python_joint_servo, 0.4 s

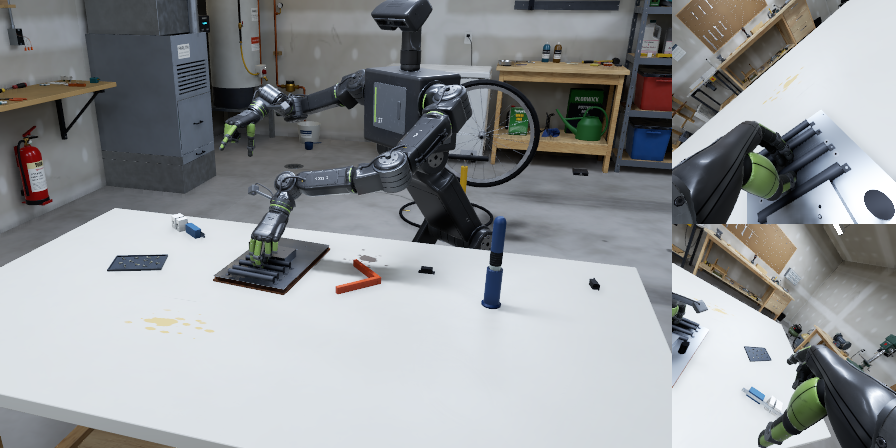R joints 44 62 -37 122 45 -61 37, 520 -240 1017, 33 9 -94, 91 24 34, 72, tips 15 -12 123, 15 106 123, 6 43 75, -10 40 66, -21 39 59. L joints 64 19 -84 69 24 -77 96, 628 136 802, 10 1 -99, -83 -55 -9, 14, tips 15 -31 124, 24 -60 125, 6 -59 125, -10 -43 56, -22 -42 51. Torso joints 423. Base. Camera 1254 1468 1476, -51 -78 -36, -84 54 0
right.servo_j([0.764, 1.074, -0.650, 2.128, 0.792, -1.063, 0.644])
right.gripper.move(0.072)
right.move_thumb(0.015, -0.012, 0.123)
right.move_index(0.015, 0.106, 0.123)
right.move_middle(0.006, 0.043, 0.075)
right.move_ring(-0.010, 0.040, 0.066)
right.move_little(-0.021, 0.039, 0.059)
left.servo_j([1.116, 0.324, -1.461, 1.207, 0.419, -1.337, 1.671])
left.gripper.move(0.014)
left.move_thumb(0.015, -0.031, 0.124)
left.move_index(0.024, -0.060, 0.125)
left.move_middle(0.006, -0.059, 0.125)
left.move_ring(-0.010, -0.043, 0.056)
left.move_little(-0.022, -0.042, 0.051)
torso.move(0.423)
base.move(0.000, 0.000, 0.000)

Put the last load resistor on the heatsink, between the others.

right.move_middle(0.006, 0.043, 0.074)
left.servo_j([1.164, 0.347, -1.463, 1.268, 0.461, -1.388, 1.663])
left.gripper.move(0.016)
left.move_index(0.024, -0.062, 0.125)
left.move_middle(0.006, -0.062, 0.125)
left.move_ring(-0.010, -0.040, 0.063)
left.move_little(-0.021, -0.040, 0.057)
